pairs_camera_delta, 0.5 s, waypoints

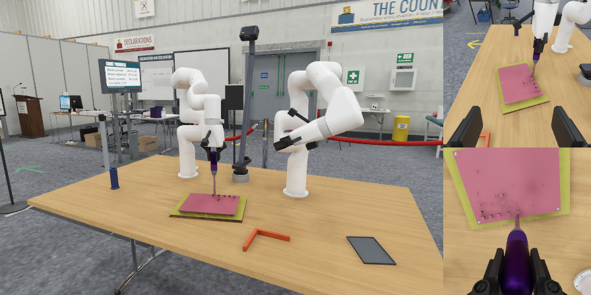R -37 39 1250, 2 98 21, -93 -6 35, 31. L 226 -15 999, -80 34 49, 45 -21 87, 80. Camera 547, -1 -97 -23

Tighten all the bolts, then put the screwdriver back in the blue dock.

R: position x=-2 y=+4 z=+1 rotation rx=+0.2 ry=-0.3 rz=+0.1 grip=-31 | L: position x=+0 y=+0 z=+0 rotation rx=+0.5 ry=-0.3 rz=-0.2
